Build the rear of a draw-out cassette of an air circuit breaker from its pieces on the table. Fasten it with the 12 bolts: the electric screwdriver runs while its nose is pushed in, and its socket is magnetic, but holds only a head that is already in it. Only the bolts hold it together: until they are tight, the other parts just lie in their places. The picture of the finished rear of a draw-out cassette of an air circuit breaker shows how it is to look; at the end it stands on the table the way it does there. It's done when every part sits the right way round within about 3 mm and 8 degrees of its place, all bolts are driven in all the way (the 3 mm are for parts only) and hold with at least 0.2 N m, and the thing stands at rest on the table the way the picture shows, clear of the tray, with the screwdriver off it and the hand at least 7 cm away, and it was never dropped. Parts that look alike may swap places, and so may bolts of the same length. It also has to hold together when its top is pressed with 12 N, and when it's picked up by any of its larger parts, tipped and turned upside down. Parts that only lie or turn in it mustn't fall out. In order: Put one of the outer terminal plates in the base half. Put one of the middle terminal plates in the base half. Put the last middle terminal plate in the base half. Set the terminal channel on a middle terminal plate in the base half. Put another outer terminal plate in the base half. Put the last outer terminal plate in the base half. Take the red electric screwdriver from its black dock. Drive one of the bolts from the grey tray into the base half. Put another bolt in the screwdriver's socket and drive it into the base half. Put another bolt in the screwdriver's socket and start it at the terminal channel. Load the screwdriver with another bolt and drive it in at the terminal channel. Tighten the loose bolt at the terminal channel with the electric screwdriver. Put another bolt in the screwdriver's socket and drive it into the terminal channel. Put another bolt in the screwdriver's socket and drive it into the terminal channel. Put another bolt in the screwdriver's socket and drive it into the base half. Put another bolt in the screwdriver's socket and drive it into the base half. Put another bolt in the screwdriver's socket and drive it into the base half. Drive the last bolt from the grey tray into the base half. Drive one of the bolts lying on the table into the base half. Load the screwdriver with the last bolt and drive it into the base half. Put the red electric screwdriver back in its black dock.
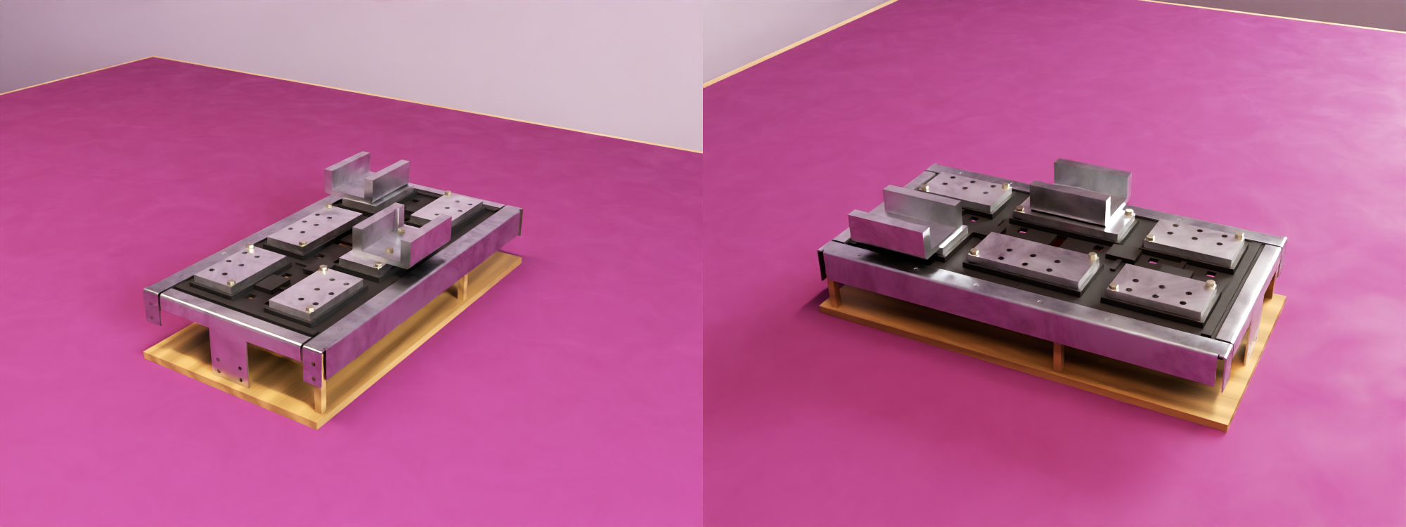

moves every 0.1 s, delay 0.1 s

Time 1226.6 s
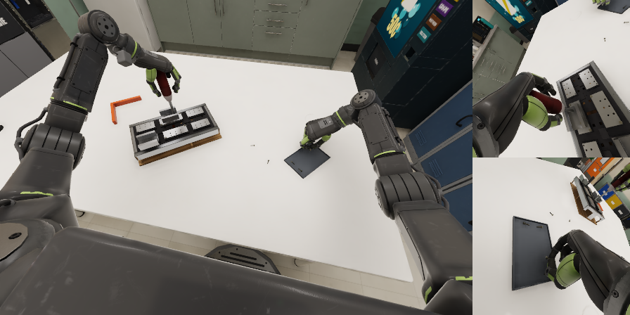C556 R566638352495600500400495493000t518541605i519553607m507545563r490543556l478542551e585590284 L438596383496600502416497446041t515484624i524428625m506427625r490459563l478460556e399579307 E512556

hold
L498502498498500501500r500499505l500500502
Li500501500m500501500r500499499l500500501
L500502498499500501500t501500500i500505500m500505500r500499497
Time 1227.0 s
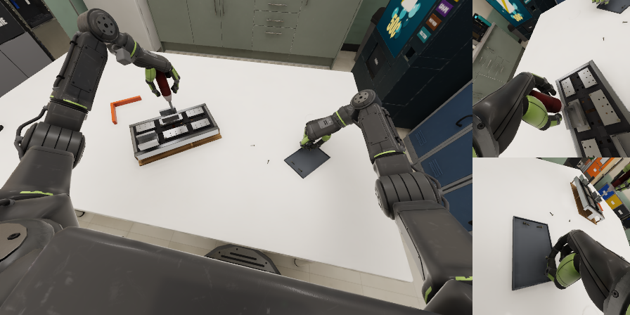C556 R566638352495600500400495493000t518541605i519553607m507545563r490543556l478542551e585590284 L437596383495600499416495446039t514482624i524428625m507428625r490460570l479461559e400578307 E512556

Lr500500496
L500502499i500505500m500505500
Li500505500m500505500
Lm500505500
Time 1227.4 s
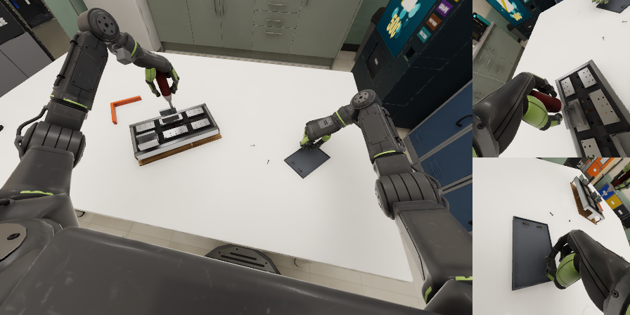C556 R566638352495600500400495493000t518541605i519553607m507545563r490543556l478542551e585590284 L437596383494600499416495446034t515483624i524434625m507433625r490460567l479461559e400578308 E512556

Li500505500m499500500
Lt500494500i499501500m500502499
Lt500488499i499504499m500505498r500500497l500500498
Rt501503499 Lt501482497i498507498m500509497
Li499509497r500500497l501500497
Lt501484496i499511496m499511496r500500497l501499497
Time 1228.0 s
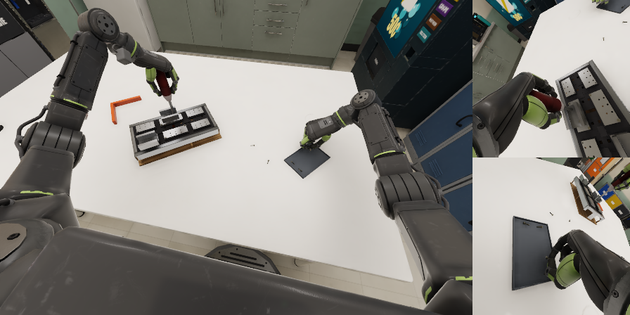C556 R566638352495600500400495493000t518541606i519553607m507545563r490543556l478542551e585590284 L437596383494600499416495446027t516478624i524436626m507435625r490460565l479461558e400578308 E512556

Li499511497r500500497
Lr500500497l501499498
Lr500500497l500500498
Lt500485497l500500498
Lr500500497l500500498
Ll500499498
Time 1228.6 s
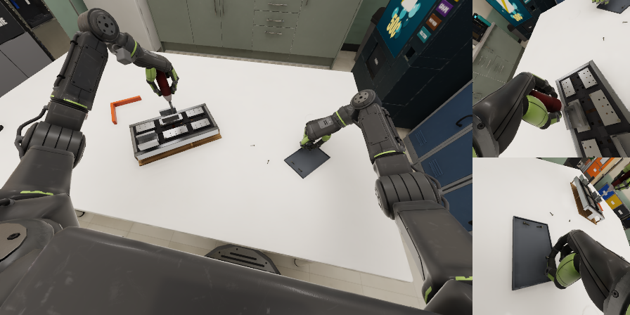C556 R566638352495600500400495493000t518541606i519553607m507545563r490543556l478542551e585590284 L437596383495600499416495446026t516477624i524437626m506436625r490460561l479460553e400578307 E512556

Lr500499497
hold
Lr500499497l500499499
hold
hold
Lr500499498
hold
hold
Lr500499498
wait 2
Lr500499499
Lm500509497
Lt499484497
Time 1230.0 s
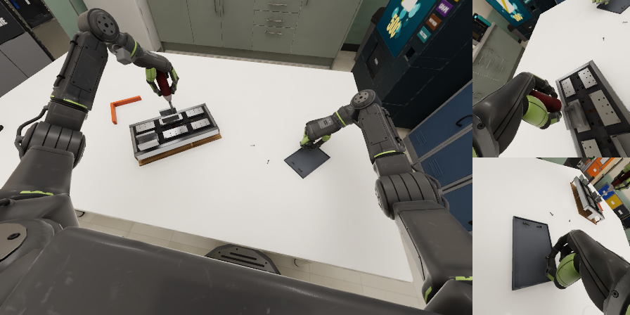C556 R566638352495600500400495493000t518541606i519553607m507545563r490543556l478542551e585590284 L437596383495600499416495446026t516477624i524437626m506436625r490458557l478458551e400578307 E512556

hold
hold
hold
L499502498
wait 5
Lt500485496
hold
hold
hold
hold
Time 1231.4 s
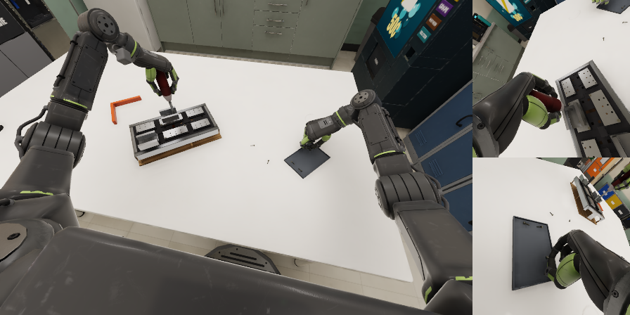C556 R566638352495600500400495493000t518541606i519553607m507545563r490543556l478542551e585590284 L437596383495600499416495446026t515477624i524437626m506436625r490458557l478458551e400578307 E512556

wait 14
R500498498
R500497498500501501500
R499496498499501502500
R497493498498503504500 L500501498
R494489498497505506500 L500499499500500501500t501485497
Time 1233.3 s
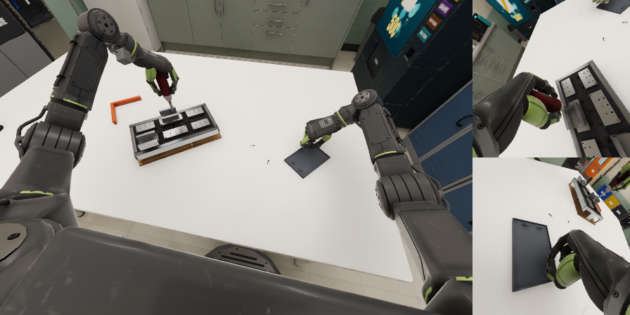C556 R565637351492600499400492494000t518541606i519553607m507545563r490543556l478542551e585591284 L437596383495600499416495446026t515477624i524437626m506436625r490458557l478458551e400578307 E512556

R493488497495507509500 L500497499
R492487497493509511500 L500495498
R491488496492510512500 L500490498500500500500
R491489496492510512500 L500483499i498511496
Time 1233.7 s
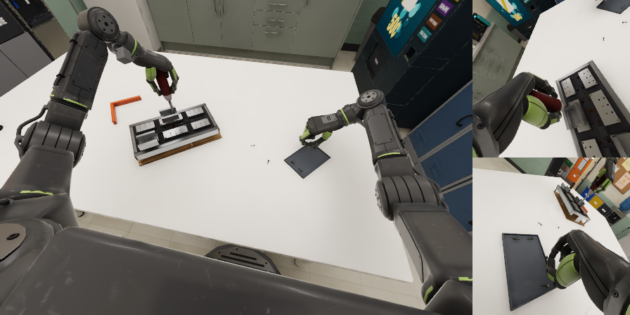C556 R561632350478597492403479507000t518541606i519553607m507545563r490543556l478542551e585591283 L438596382494600499416495446026t515477624i524437626m506436626r490458557l478458551e400578307 E512556

R491489496492510512500 L501477497
R490489496491509512500 L506476495
R490490497490509512500t500502499 L512476493500500499500
R489490497490509511500 L519477489t500483496
